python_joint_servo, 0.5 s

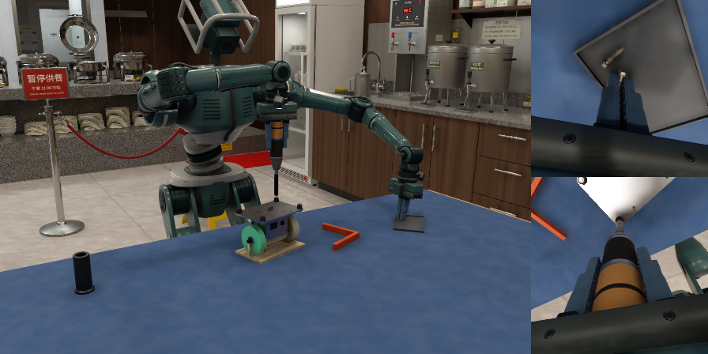R joints 103 10 -86 100 -77 94 106, 366 36 297, 0 -1 -100, -26 -97 1, 37. L joints 59 68 -82 73 -88 66 93, 441 483 18, 0 -11 -99, 100 0 0, 3. Torso joints 397. Base. Camera 1632 -723 590, -84 48 -26, 50 87 -1
right.servo_j([1.790, 0.171, -1.501, 1.744, -1.339, 1.641, 1.848])
right.gripper.move(0.037)
left.servo_j([1.025, 1.193, -1.431, 1.277, -1.540, 1.156, 1.617])
left.gripper.move(0.003)
torso.move(0.397)
base.move(0.000, 0.000, 0.000)

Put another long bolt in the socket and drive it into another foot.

right.servo_j([1.778, 0.172, -1.510, 1.750, -1.352, 1.629, 1.851])
right.gripper.move(0.031)
